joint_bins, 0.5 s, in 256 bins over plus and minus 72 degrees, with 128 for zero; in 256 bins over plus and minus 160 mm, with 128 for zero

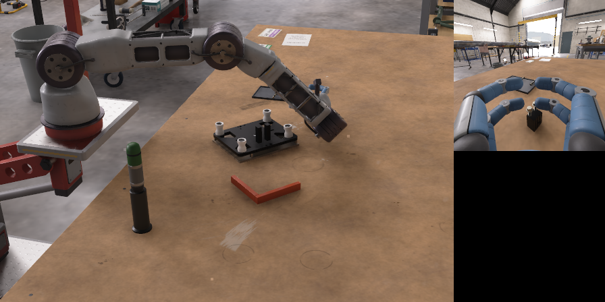R joints -19 82 55 83 96 -47, 852 450 75, -47 88 -1, 88 47 0, 16, tips 18 -16 130, 18 16 130, -18 16 131, -18 -16 131. Torso joints 380. Base. Camera 1272 -1524 928, -29 84 -46, 95 31 -4

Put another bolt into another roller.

120 106 156 119 96 136 31 128 128 128 128 127 128 128 127 128 128 128 128 128 128 128 128
